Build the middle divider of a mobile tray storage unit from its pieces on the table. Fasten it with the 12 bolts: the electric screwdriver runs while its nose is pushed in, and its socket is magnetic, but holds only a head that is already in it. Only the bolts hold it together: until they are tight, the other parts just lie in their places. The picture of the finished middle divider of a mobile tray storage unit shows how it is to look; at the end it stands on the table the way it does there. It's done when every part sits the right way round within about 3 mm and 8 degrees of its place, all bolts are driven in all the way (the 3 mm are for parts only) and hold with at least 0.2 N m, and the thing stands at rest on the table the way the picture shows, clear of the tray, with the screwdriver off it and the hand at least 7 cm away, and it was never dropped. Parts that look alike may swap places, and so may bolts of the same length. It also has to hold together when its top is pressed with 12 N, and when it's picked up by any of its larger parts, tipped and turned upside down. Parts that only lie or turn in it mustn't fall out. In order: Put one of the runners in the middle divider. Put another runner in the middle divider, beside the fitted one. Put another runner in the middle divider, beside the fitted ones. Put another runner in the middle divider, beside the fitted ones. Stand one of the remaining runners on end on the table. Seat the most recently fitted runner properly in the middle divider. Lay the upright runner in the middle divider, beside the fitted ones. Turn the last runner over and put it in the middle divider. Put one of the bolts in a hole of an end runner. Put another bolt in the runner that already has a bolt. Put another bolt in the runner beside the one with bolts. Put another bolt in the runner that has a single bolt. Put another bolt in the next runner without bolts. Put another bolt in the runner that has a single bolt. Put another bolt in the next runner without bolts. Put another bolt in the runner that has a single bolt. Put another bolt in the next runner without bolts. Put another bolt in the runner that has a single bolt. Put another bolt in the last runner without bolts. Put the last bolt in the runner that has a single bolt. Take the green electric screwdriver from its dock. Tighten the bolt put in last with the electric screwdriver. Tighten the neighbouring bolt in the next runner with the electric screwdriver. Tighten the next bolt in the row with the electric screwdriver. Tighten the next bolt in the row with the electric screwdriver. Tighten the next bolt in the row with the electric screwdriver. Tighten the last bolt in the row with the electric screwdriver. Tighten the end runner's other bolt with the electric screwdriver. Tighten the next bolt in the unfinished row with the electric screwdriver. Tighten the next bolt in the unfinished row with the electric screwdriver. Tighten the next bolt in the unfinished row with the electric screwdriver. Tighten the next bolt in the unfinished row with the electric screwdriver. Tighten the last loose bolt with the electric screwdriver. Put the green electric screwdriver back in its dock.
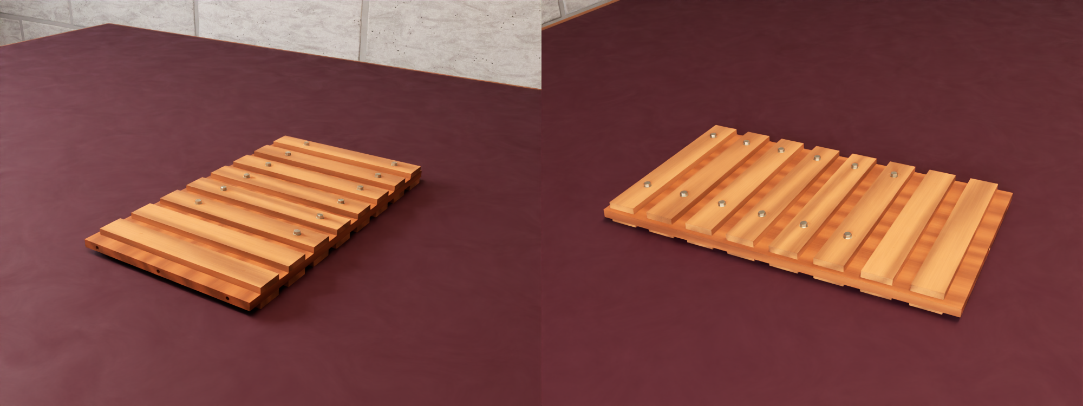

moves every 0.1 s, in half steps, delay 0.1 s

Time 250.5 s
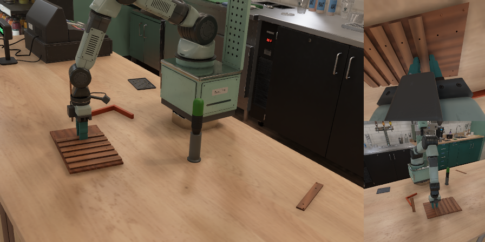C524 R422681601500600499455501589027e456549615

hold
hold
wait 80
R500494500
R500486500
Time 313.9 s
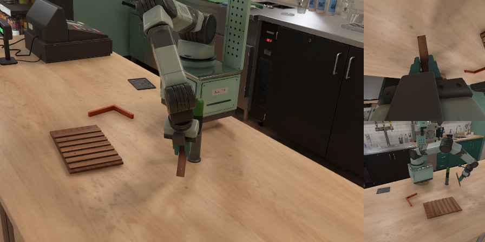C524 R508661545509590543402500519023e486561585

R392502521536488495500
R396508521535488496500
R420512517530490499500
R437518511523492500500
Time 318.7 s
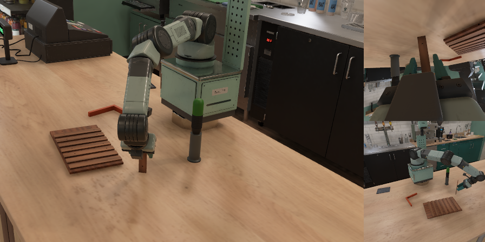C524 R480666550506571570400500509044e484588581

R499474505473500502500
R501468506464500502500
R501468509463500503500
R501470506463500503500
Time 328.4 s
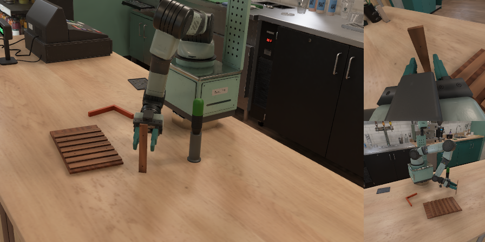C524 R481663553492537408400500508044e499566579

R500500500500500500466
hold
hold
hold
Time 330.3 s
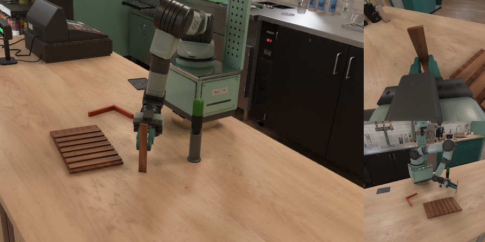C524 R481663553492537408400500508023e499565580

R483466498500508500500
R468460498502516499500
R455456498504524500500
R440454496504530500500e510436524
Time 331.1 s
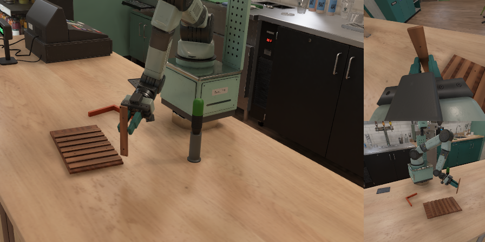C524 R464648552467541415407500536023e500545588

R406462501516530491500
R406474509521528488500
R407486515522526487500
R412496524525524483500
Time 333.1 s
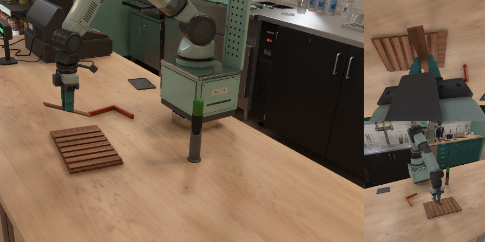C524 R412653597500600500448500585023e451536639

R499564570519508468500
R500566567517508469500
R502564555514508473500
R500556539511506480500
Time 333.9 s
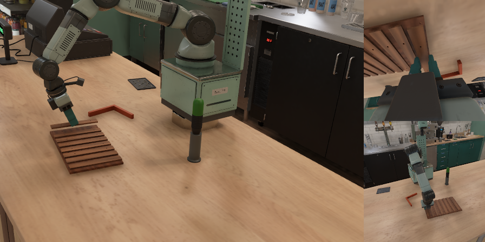C524 R412676617533593517455500589023e437562642

R500502500
hold
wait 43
R500502500
R499504498
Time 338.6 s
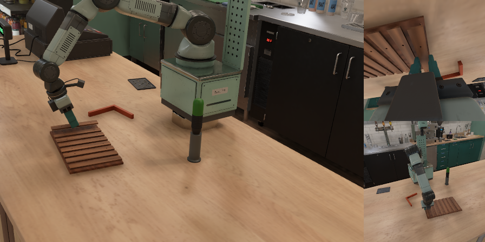C524 R412677617533593517455500589023e437563642

R499506498
R500508500
R501512502
R501512502
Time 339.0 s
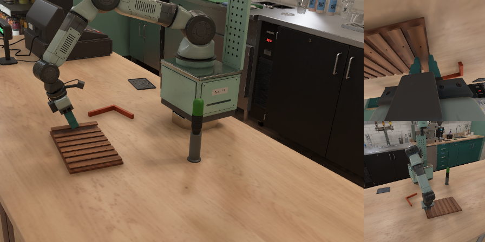C524 R412678617533593517455500589023e436564642

R500510500
R500508500
R500506500
R500504500
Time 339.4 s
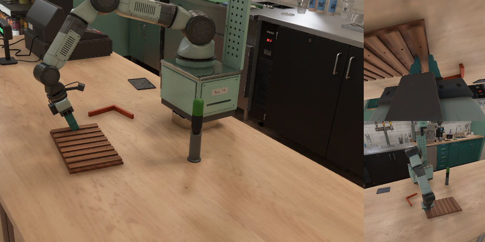C524 R412680617533593517455500589023e436565641

hold
R500502500500500500500
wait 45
R500500500500500500515
R500500500500500500504
hold
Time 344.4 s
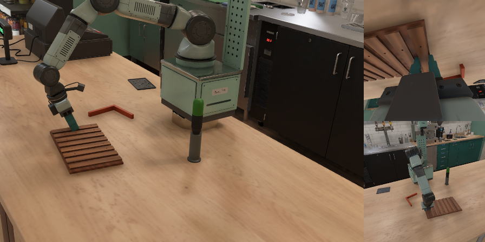C524 R412680617533593516455500590023e436566641

hold
hold
hold
hold
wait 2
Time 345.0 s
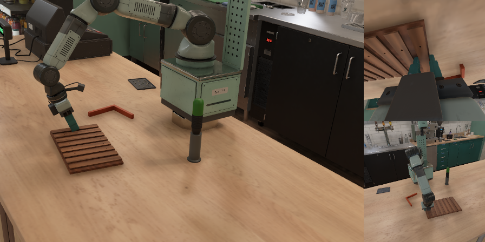C524 R412680617533593516455500589027e436566641

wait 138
R500494500
R501488502
R501478502
R501470502
R502464508502502499500
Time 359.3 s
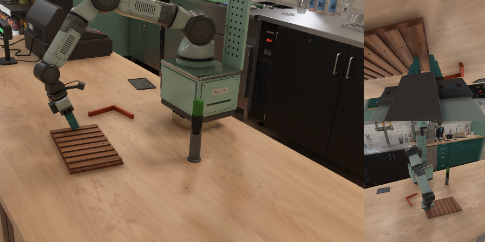C524 R412678617533593517455500589027e436564642

R507466519502504496503
R514472540503506494500
R523482563504508491496
R528492583505510488500
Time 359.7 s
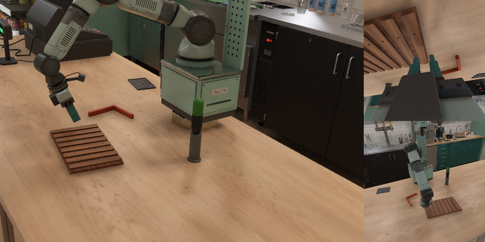C524 R413671621536592517458500591030e438558645

R529500594505514485490
R529504601505514485500e492496565
R531504605505514485500
R534504610505514485500
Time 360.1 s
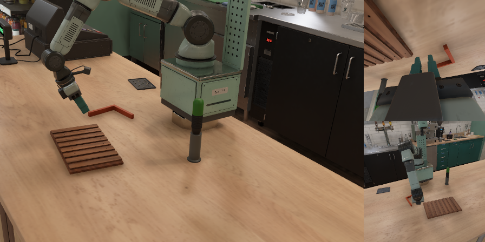C524 R419671640545588516465500594020e437555655

R536502609505514485495
R538502605504514484500
R539500602504514484497
R536502597503514485500
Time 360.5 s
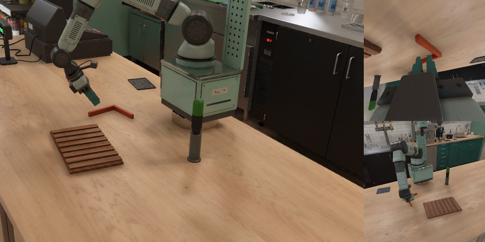C524 R426671662556582514475500597015e436555669

R532504599503514485500
R532504602504514484500
R532502599503514485500e505520564
R533500601503514485500
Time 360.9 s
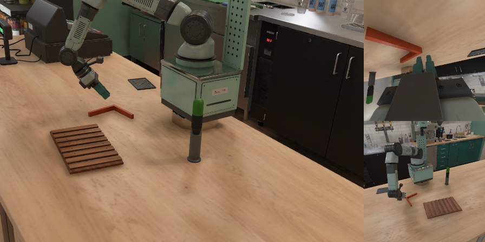C524 R433672683566575509485500599012e437558681

R533498601503514485503
R532496602503514485500
R531496605501514486500
R530498603501514486495
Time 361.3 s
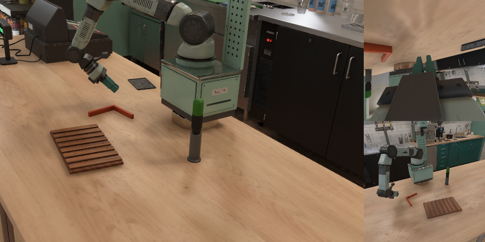C524 R440671703574567503496500600015e438562694

R532502602500514484500
R533504604500514484500
R534506605500514484500
R532508602500514484500e523564563
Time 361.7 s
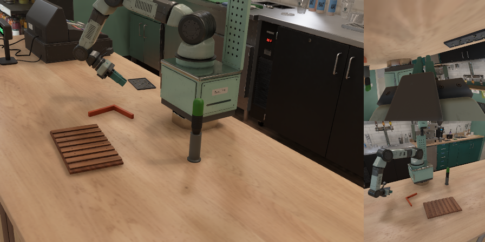C524 R446671725581559495506500600010e441570706

R530510596498512485500
R527514582497510488500
R521516564499508491500
R514516540500506493500
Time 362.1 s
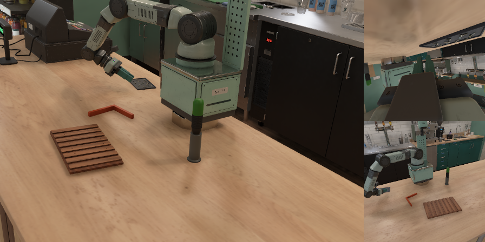C524 R453673744586550486515501599010e446584718

R505514520
R502510508
hold
hold
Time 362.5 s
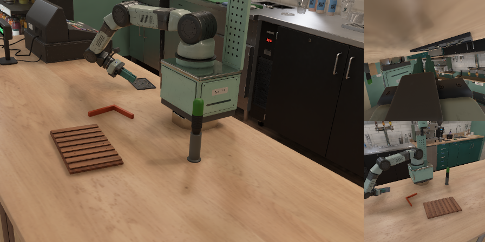C524 R454676750587547484518500598010e448592721

hold
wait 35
R503500501
R509500499
R517500497500502500500
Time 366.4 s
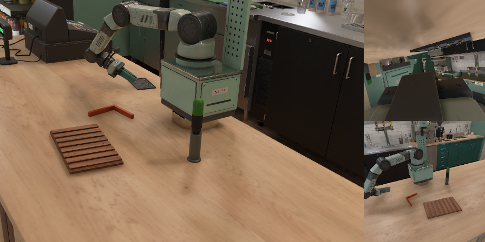C524 R455676750587547484518500598010e448592721

R525502495
R533504493500502500500
R539508491
R540510493500502500500
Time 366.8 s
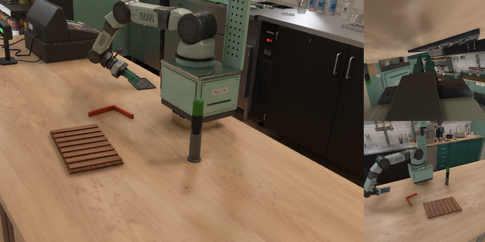C524 R459677749587547483519500598010e449588722

R534510494
R525512495
R514512496
R506510499
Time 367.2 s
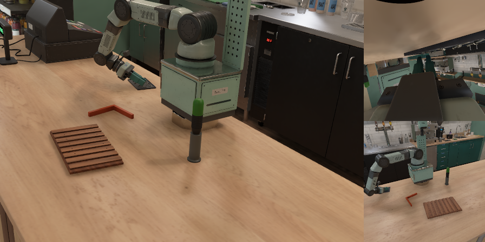C524 R466679748586547483520500598010e450586723

R503508501
R502508499
hold
hold
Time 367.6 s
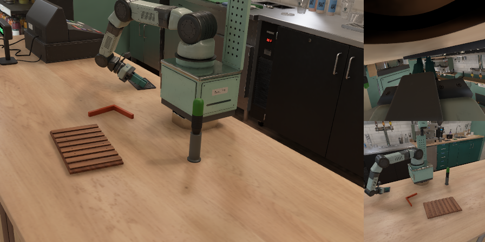C524 R468681748586547483520500598010e450587723

R498500501500500500490
hold
hold
hold
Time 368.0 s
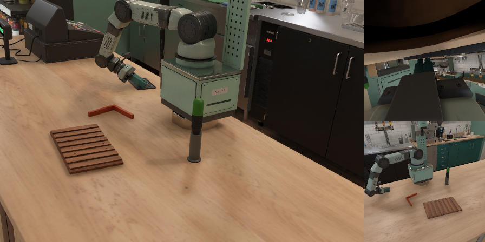C524 R467681748586547483520500598006e450587723

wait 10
R500498500
R500494500
R501486497
R496478489501502502500
R489474474501506506500
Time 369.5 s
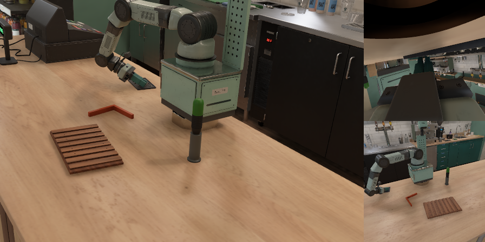C524 R467680747586547483520500598006e450586723

R483472454503508512500
R477474437504512519500
R465478416507516524500
R458486404508518525500e505424476
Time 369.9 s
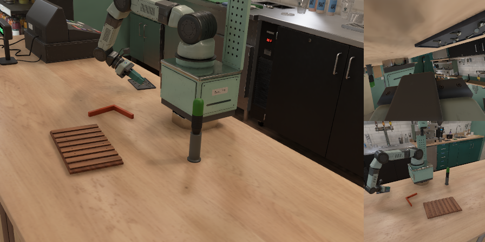C524 R464674739581554479525500597006e449574720

R451490396509518527500
R450492395509520527500
R448496394509520527500
R450500397511520526500
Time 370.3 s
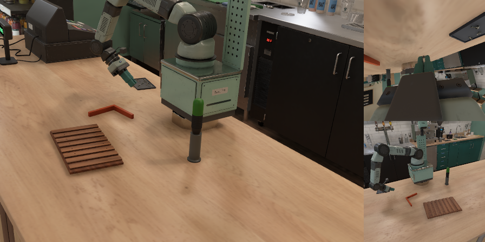C524 R455672718567570474537499593006e450559714

R451504396513520527500
R455504399513520527500
R454504397513520527500
R452502398515518526500
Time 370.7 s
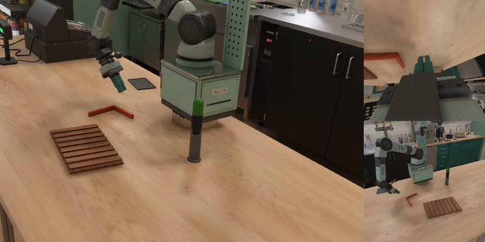C524 R445672697549583473550499587006e449549704

R453500403517518525500
R452500401517518525500
R452498401517520525500
R452498401518520522500
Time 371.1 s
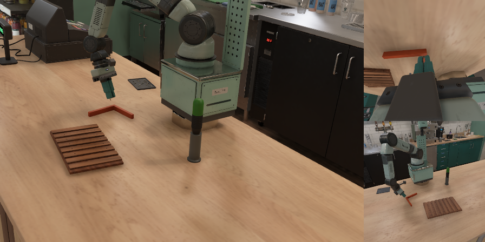C524 R435673676529593478561500580006e447542690

R451494404519518521500
R450494402519518521500
R451494404520518523500
R452496401522520522500
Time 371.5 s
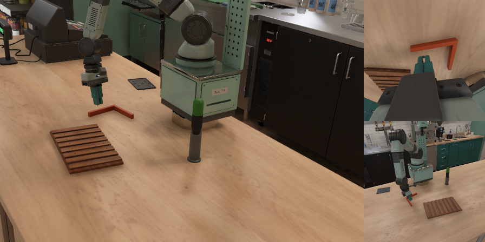C524 R425672657512598488571500571006e446537668

R450496402523518519500
R451494404522518517500
R452492401524518518500
R455492403526518517500
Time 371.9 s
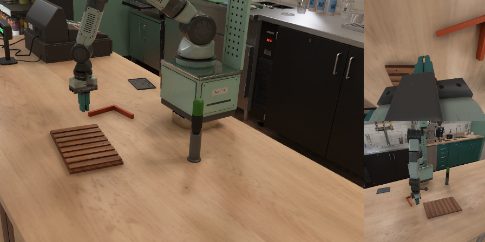C524 R415671636498600503580500560006e451538637

R458492409525518515500e560548365
R462494415522516515500
R468500429519514512500
R477504449514510508500
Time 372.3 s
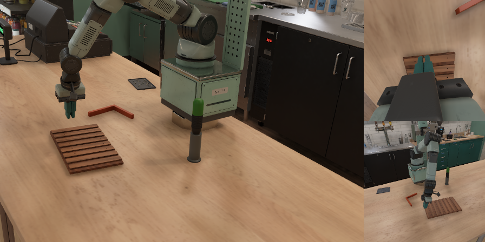C524 R406669617489597521587499549006e463548609

R486508469507506505500
R493508483505502504500
hold
R501502497500500500500
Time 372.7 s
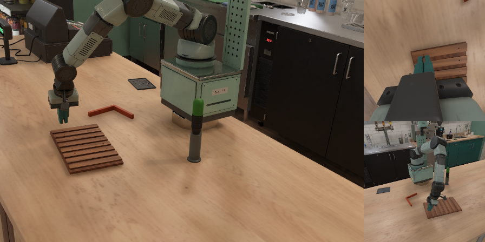C524 R403670610486595528589500545006e467555600

hold
hold
hold
hold
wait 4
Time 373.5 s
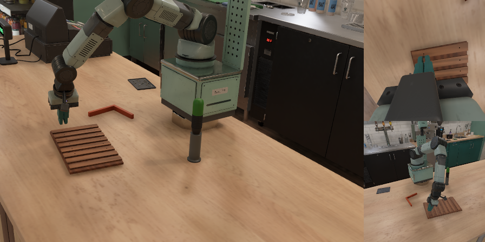C524 R403671609486595528589500545006e467555600

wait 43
R498502501
R498506501
R498512501
R497518499
R496522498
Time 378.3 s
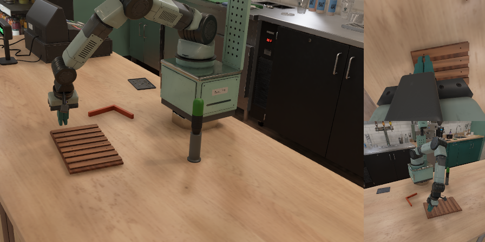C524 R403672610486595528589500545006e466556600

R497526499
R497522499
R497518499
R499512498
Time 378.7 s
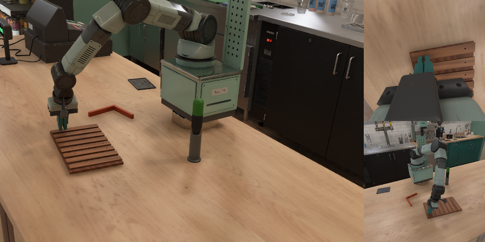C524 R402677609486595528589500545006e465560599

R500510500
hold
R501504502
hold
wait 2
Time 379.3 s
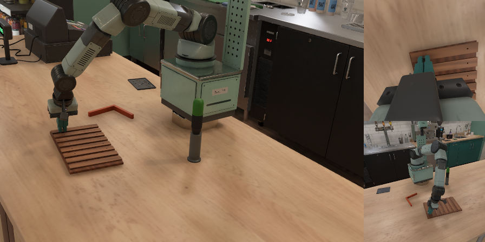C524 R402679609485595528589500545006e465562599

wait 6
R501502502
R503498501
R503496501
hold
hold
R500504500
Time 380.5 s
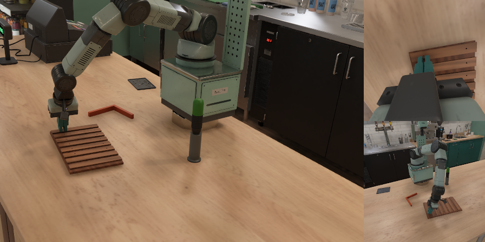C524 R402678609486595528589500545006e465561599

R500506500
hold
hold
hold
